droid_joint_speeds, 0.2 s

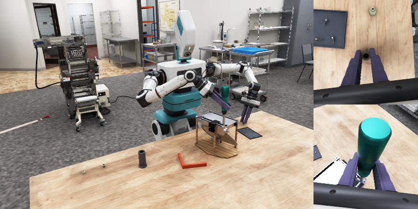R joints 78 38 -54 95 -104 69 7, 620 -82 302, 55 54 -64, 70 -71 0, 30. L joints 72 84 -90 115 -80 63 -60, 363 315 25, 3 -37 -93, -100 -9 0, 19. Torso joints 298. Base. Camera 1533 -942 768, -85 41 -34, 45 89 -5

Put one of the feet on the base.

[0.07, -0.02, 0.02, -0.03, 0.03, 0.06, 0.00, 1.00, 0.00, 0.01, 0.00, 0.01, 0.00, 0.00, 0.00, 1.00, 0.000, 0.000, 0.000, 0.00]
